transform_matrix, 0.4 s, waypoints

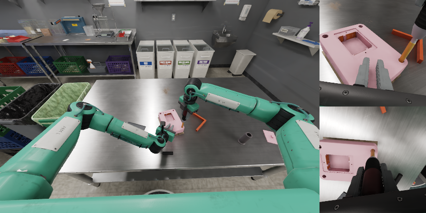R 559 -173 191, -1 1 -100, -87 -50 0, 30. L 554 -92 86, 80 -45 -40, -50 -87 0, 14. Base. Camera 136 -4 707, 70 -2 -72, -3 -100 0
right matrix: 0.501 -0.865 -0.012 0.559 -0.865 -0.501 0.015 -0.173 -0.019 0.003 -1.000 0.191; gripper: 0.030
left matrix: 0.346 -0.498 0.795 0.554 -0.202 -0.867 -0.455 -0.092 0.916 -0.003 -0.401 0.086; gripper: 0.014
base: 0.000 0.000 0.000

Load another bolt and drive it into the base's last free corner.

right matrix: 0.501 -0.866 -0.005 0.556 -0.865 -0.501 0.008 -0.173 -0.009 0.001 -1.000 0.190; gripper: 0.010
left matrix: 0.347 -0.498 0.795 0.554 -0.202 -0.867 -0.455 -0.093 0.916 -0.003 -0.402 0.086
